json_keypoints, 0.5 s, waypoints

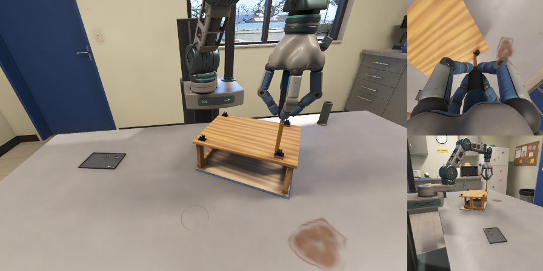R 646 114 274, 0 0 -100, 92 -39 0, 18, tips 0 -18 155, 19 0 155, 0 18 155, -19 0 155. Base. Camera 1024 -125 448, -86 10 -51, 14 99 -4
{"arm": {"points": [645.9, 114.3, 393.7, 628.4, 121.6, 273.8, 663.1, 107.1, 273.7], "thumb": [0.0, -18.2, 154.7], "index": [18.8, 0.0, 155.1], "middle": [0.0, 18.4, 155.2], "ring": [-18.7, 0.0, 155.2]}, "base": [0.0, 0.0, 0.000]}

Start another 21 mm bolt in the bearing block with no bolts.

{"arm": {"points": [643.2, 113.8, 393.6, 633.1, 118.7, 273.6, 653.8, 110.1, 273.6], "thumb": [0.0, 1.9, 142.7], "index": [-13.6, 0.0, 132.9], "middle": [0.0, -13.6, 133.1], "ring": [14.7, 0.0, 131.0]}, "base": [0.4, 0.0, 0.000]}
